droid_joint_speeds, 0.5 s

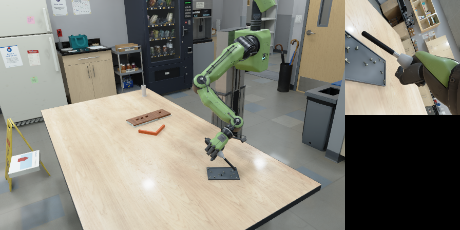R joints -33 60 93 -87 88, 195 -648 66, -44 -39 -81, 29 -92 28, 0, tips 35 63 103, 20 36 70, 5 35 69, -9 32 64. Torso joints 740. Base. Camera 861 -1538 778, -65 64 -40, 71 70 -4

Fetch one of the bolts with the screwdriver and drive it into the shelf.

[0.07, -0.05, -0.08, 0.07, -0.05, 1.00, 0.000, 0.000, 0.000, 0.000, 0.000, 0.000, 0.003, 0.000, 0.000, 0.000, 0.000, 0.000, 0.000, 0.000, 0.000, 0.000]
